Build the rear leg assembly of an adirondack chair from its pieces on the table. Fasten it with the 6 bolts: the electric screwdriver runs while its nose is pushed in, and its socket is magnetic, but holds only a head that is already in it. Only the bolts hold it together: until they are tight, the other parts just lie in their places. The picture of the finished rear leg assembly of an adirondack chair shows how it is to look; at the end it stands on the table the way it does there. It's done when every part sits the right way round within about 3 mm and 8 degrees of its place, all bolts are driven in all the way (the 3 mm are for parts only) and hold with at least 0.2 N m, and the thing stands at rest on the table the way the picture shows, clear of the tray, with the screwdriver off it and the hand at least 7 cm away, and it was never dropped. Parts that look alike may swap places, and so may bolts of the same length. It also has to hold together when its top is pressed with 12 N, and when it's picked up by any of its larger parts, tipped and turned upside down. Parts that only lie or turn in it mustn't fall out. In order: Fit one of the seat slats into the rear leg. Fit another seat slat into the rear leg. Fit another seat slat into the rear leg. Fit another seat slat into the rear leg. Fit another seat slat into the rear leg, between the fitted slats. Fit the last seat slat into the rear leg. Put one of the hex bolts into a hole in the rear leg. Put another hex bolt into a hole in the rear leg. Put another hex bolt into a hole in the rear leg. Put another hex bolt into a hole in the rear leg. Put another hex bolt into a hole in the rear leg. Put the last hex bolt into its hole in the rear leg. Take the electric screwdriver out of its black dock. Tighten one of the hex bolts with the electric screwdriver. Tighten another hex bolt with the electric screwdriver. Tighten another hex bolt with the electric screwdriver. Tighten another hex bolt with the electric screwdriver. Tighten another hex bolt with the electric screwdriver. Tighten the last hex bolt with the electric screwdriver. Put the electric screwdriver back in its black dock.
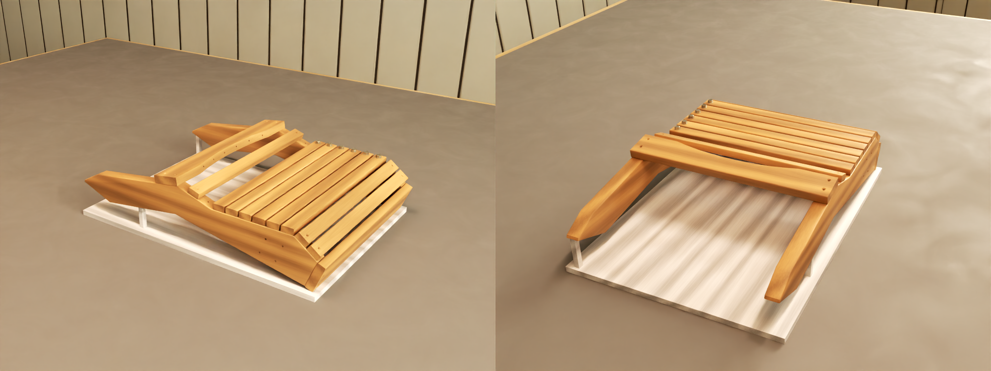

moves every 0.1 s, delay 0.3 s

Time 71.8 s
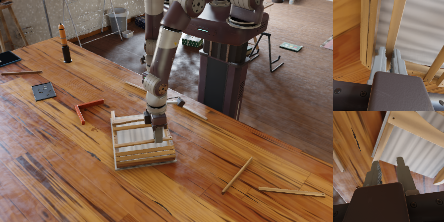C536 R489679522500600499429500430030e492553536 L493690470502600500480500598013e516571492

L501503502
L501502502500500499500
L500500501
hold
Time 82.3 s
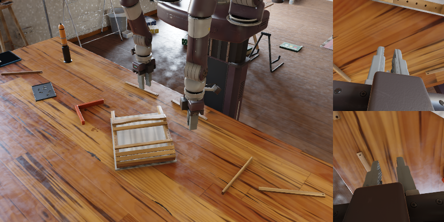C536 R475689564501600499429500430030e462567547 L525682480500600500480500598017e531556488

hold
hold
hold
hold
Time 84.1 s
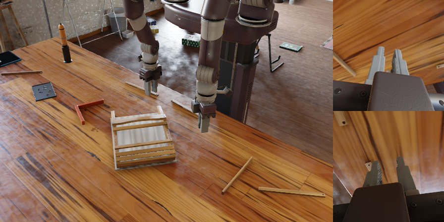C536 R493697560500600500429499430030e477573542 L544682474500600500480500598017e548556483

B482544499
B486533500
B492520500
hold
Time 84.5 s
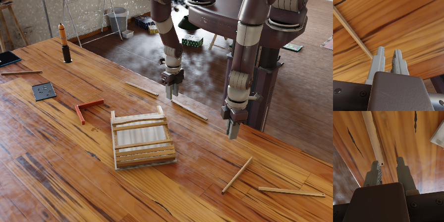C536 R512697553499600500429499430030e498574535 L563683467499600500480499598017e569556475

hold
hold
hold
hold
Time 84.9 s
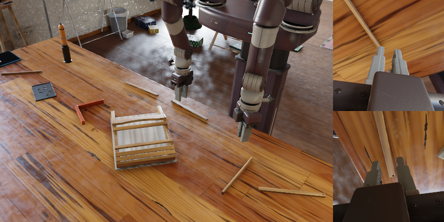C536 R516697551499600500429499430030e503574534 L567682465500600500480500598017e574556474

hold
hold
hold
hold
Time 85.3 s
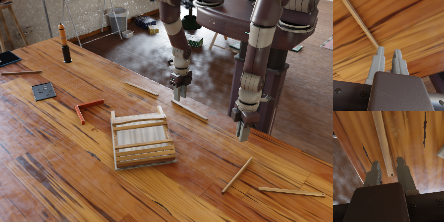C536 R516697551499600500429499430030e503574533 L568682465500600500480500598017e574556474

hold
hold
hold
hold
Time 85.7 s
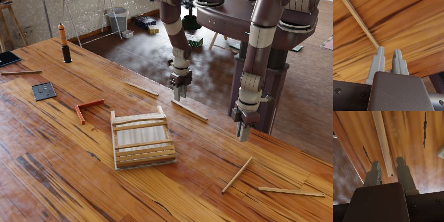C536 R516697551500600500429500430030e503574533 L567682465500600500480500598017e574556474

hold
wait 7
R500504502 L500504501
R499509503 L500511502
R499511503 L500512502
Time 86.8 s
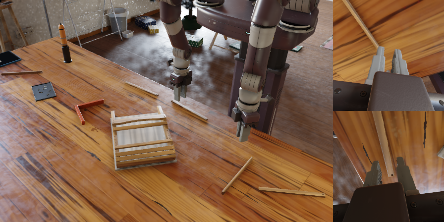C536 R516697551500600500429499430030e503574533 L567682465500600500480500598017e574556474

R499510503 L499507502
R500507503 L500503502
hold
hold
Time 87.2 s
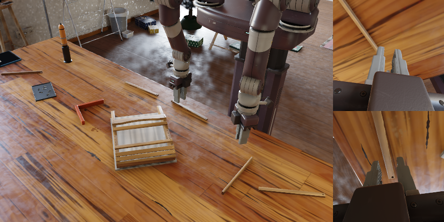C536 R516701552500600500429500430030e502578534 L567687465500600500480500598017e574560474

hold
hold
hold
hold
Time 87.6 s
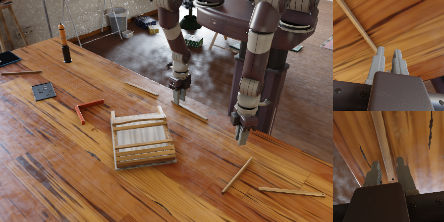C536 R516702553500600500429499430030e502579534 L567687466500600500480500598017e574561474

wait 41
R501502501
R503507500500499500500
R504509500
R502509500
R501506501
hold
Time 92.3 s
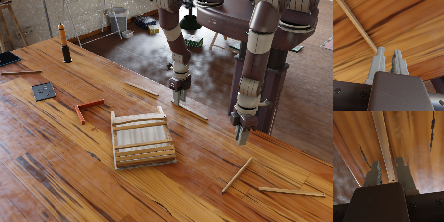C536 R516704552500600500429500429030e503582534 L567687466500600500480500598017e574561474

hold
R500499501500500500470
hold
hold
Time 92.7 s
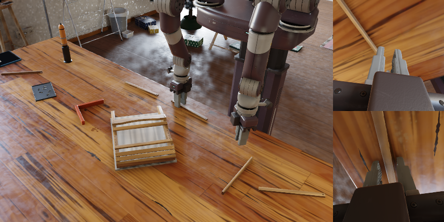C536 R517706552500600500429500429030e503583534 L567687466500600500480500598017e574561474

hold
hold
hold
hold
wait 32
